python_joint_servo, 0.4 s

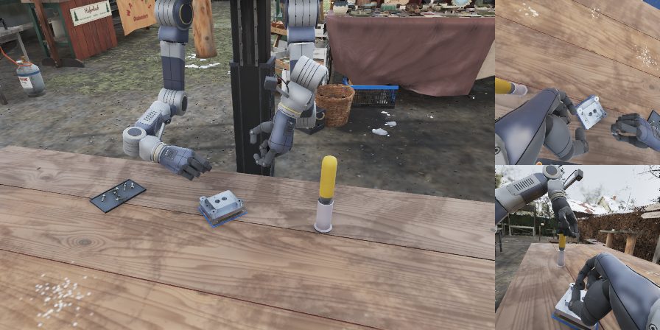R joints 17 16 -21 71 81 -79 -56, 439 8 108, -26 68 -68, 55 69 48, 2, tips 18 34 106, 19 57 107, 6 45 65, -10 42 58, -22 41 52. L joints 14 26 -3 102 31 -114 57, 459 148 208, -18 -78 -60, -66 -35 66, 14, tips 17 -26 106, 17 -68 108, 6 -43 74, -10 -40 66, -22 -40 59. Torso joints 620. Base. Camera 1216 359 662, -81 -24 -54, -26 96 -4
right.servo_j([0.290, 0.281, -0.373, 1.243, 1.420, -1.374, -0.982])
right.gripper.move(0.002)
right.move_thumb(0.018, 0.034, 0.106)
right.move_index(0.019, 0.057, 0.107)
right.move_middle(0.006, 0.045, 0.065)
right.move_ring(-0.010, 0.042, 0.058)
right.move_little(-0.022, 0.041, 0.052)
left.servo_j([0.246, 0.446, -0.059, 1.788, 0.544, -1.982, 0.995])
left.gripper.move(0.014)
left.move_thumb(0.017, -0.026, 0.106)
left.move_index(0.017, -0.068, 0.108)
left.move_middle(0.006, -0.043, 0.074)
left.move_ring(-0.010, -0.040, 0.066)
left.move_little(-0.022, -0.040, 0.059)
torso.move(0.620)
base.move(0.000, 0.000, 0.000)

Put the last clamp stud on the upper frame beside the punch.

right.servo_j([0.207, 0.374, -0.504, 1.329, 1.145, -1.372, -1.003])
right.gripper.move(0.000)
right.move_thumb(0.018, 0.037, 0.104)
right.move_index(0.019, 0.053, 0.105)
right.move_middle(0.006, 0.044, 0.065)
right.move_ring(-0.010, 0.041, 0.058)
right.move_little(-0.021, 0.040, 0.053)
left.servo_j([0.482, 0.577, -0.287, 1.825, 0.458, -2.011, 0.722])
left.gripper.move(0.015)
left.move_thumb(0.017, -0.025, 0.106)
left.move_ring(-0.010, -0.040, 0.067)
left.move_little(-0.022, -0.039, 0.059)
